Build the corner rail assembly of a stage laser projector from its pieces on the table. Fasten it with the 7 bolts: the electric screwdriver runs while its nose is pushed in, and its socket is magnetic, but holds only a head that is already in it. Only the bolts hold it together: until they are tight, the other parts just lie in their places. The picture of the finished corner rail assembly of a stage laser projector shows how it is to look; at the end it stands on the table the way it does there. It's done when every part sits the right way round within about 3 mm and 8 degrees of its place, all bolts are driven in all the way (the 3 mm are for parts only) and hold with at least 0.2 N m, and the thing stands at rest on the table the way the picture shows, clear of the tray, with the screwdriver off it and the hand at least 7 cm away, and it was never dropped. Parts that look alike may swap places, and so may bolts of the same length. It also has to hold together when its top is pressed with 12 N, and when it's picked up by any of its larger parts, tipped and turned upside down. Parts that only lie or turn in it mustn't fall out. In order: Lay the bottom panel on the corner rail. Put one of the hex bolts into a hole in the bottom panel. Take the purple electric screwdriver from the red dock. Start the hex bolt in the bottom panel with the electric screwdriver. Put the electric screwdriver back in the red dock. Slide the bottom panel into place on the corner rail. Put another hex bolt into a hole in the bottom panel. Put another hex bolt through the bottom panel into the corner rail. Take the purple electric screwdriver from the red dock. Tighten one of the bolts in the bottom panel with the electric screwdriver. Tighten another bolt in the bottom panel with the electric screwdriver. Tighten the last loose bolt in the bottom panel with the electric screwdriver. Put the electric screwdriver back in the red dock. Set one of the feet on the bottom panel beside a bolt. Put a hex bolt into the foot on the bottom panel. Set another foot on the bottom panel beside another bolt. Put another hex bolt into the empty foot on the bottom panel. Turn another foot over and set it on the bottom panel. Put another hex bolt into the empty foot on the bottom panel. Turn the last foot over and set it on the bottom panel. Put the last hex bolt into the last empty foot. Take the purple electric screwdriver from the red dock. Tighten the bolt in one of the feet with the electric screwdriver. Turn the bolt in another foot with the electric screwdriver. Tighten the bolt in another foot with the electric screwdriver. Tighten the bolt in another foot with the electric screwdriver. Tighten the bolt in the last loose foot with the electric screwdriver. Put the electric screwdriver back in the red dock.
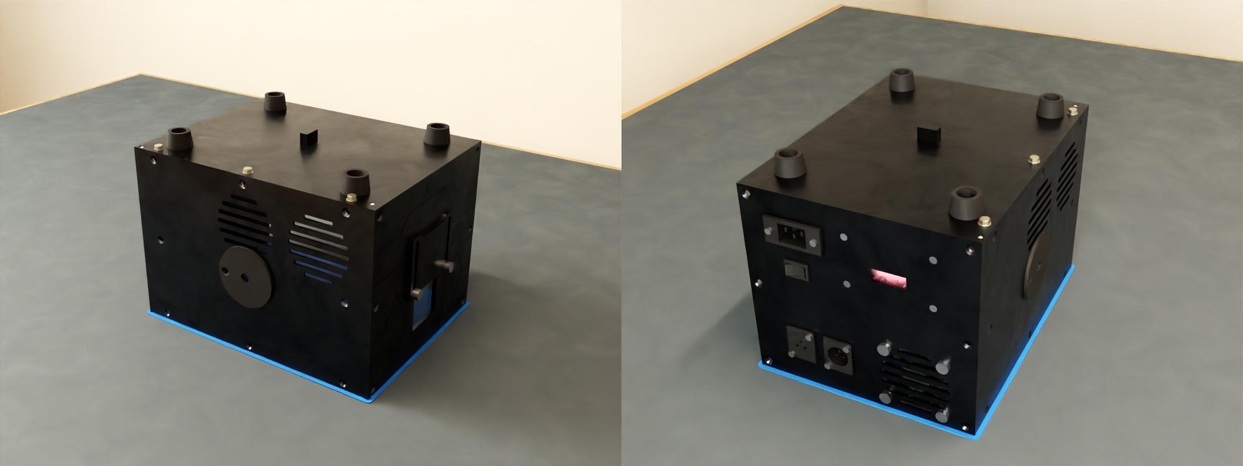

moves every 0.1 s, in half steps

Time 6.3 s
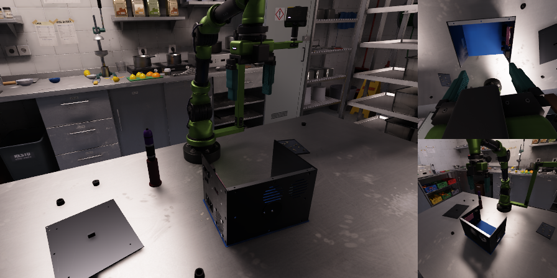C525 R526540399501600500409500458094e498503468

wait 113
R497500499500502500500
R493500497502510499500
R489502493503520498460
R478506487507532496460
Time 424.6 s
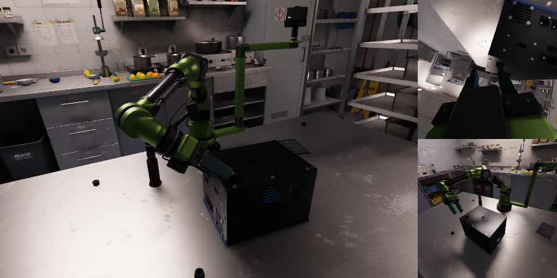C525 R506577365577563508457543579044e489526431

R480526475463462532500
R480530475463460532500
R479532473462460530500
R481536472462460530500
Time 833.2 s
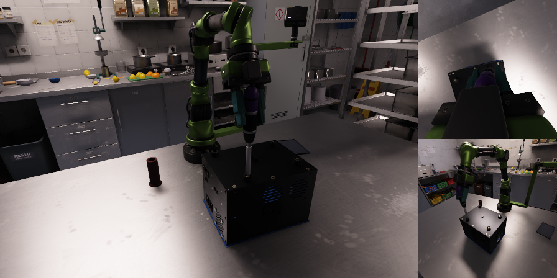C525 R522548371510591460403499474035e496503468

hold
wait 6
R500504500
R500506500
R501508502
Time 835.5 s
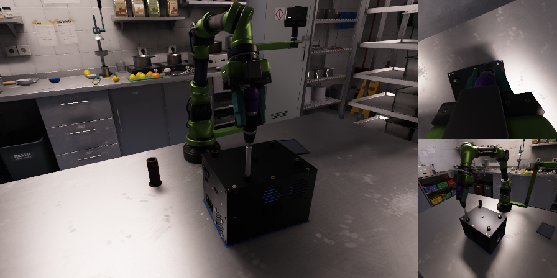C525 R522549371509591459403498474035e496503468

hold
hold
hold
hold
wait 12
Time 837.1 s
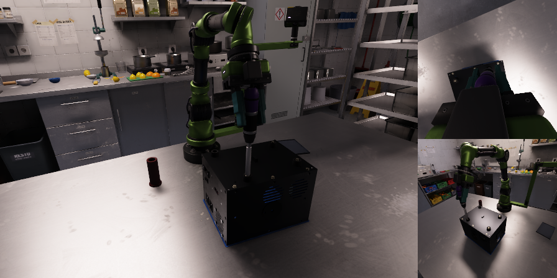C525 R522549371509591459403498474035e496503468

hold
R500502500
hold
hold
hold
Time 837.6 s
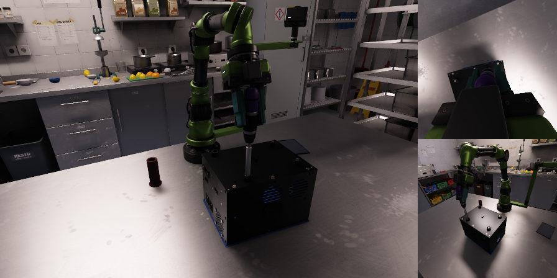C525 R522549371509591459403498474035e496503468

hold
hold
hold
hold
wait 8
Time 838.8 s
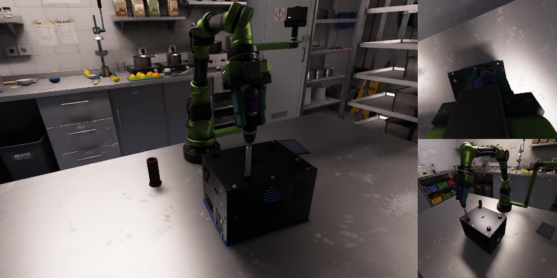C525 R522549371509591460403498474035e496503468

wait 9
R500500500
R500498500
R500496500
R500492500
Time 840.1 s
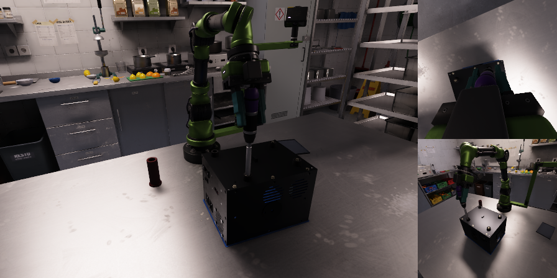C525 R522549371509591460403499474035e496503468

R498486501
R493482504
R487484506
R481486507
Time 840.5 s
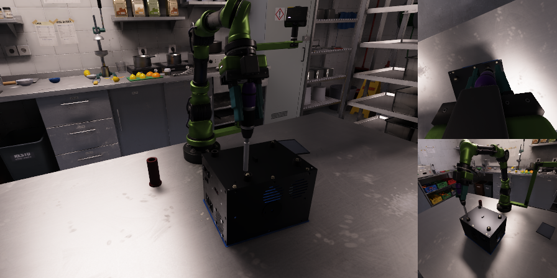C525 R520546371509591460403499474035e495503468

R478492511
R478494511
R482496509
R487498506
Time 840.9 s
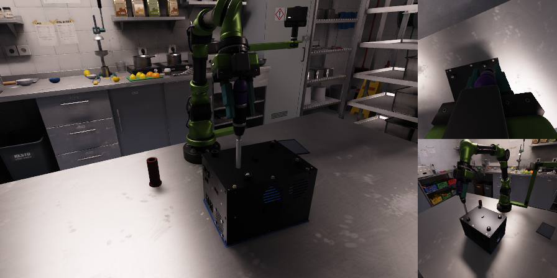C525 R517545373510591460403499474035e494502471

R492498502
hold
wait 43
R502500499
R505500497
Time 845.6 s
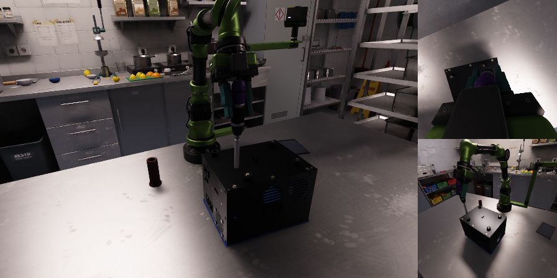C525 R516545373509591460403499474035e494502471

R514500489
R524502481
R528506476
R526506477
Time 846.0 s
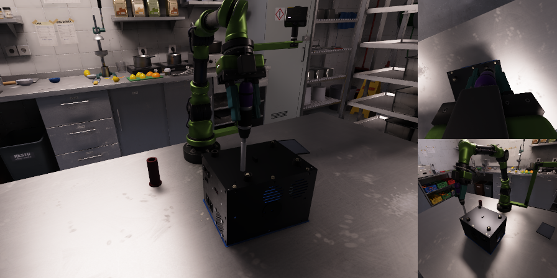C525 R519546370509591460403499474035e496503467

R518508484
R510510494
R503510498
R501508502
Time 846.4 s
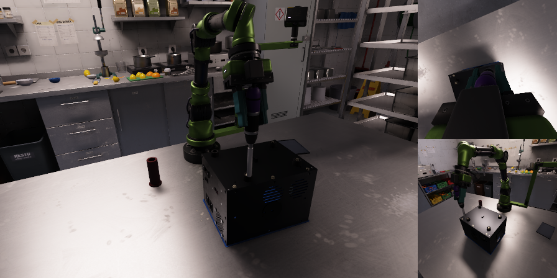C525 R523548368509591460403499474035e497504465

R499504503
hold
R499498503
hold
